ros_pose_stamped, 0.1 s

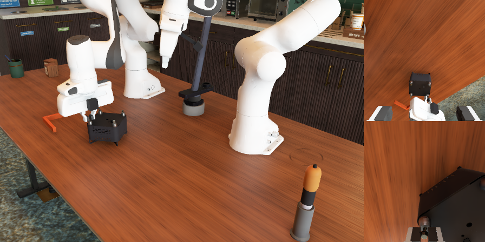R 495 -37 869, -1 1 -100, -100 -1 1, 8. L 288 158 1085, 12 -13 -98, 73 68 0, 80. Camera 975 980 1368, -61 -66 -43, -74 67 1
right_pose: {position: {x: 0.4953, y: -0.0370, z: 0.8689}, orientation: {x: 0.710, y: -0.704, z: -0.007, w: 0.002}}
right_gripper: {position: 0.0083}
left_pose: {position: {x: 0.2881, y: 0.1578, z: 1.0847}, orientation: {x: 0.396, y: 0.914, z: -0.035, w: 0.081}}
left_gripper: {position: 0.0797}

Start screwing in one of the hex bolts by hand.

right_pose: {position: {x: 0.4942, y: -0.0366, z: 0.8659}, orientation: {x: 0.588, y: -0.809, z: -0.010, w: 0.001}}
right_gripper: {position: 0.0056}
left_pose: {position: {x: 0.2881, y: 0.1579, z: 1.0847}, orientation: {x: 0.396, y: 0.914, z: -0.035, w: 0.081}}
